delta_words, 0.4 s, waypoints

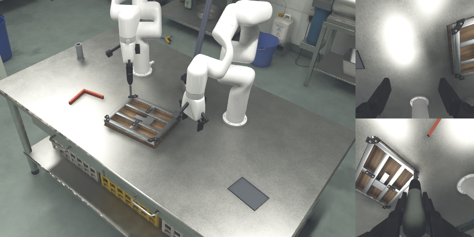R -206 1000 1523, 0 100 -1, -16 1 99, 31. L 100 1039 1168, 0 100 0, -65 0 76, 89. Camera 1989, 2 66 75, 100 -3 0

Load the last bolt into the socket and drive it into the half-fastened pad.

R down 7 tipaway 0 close 31 L right 0
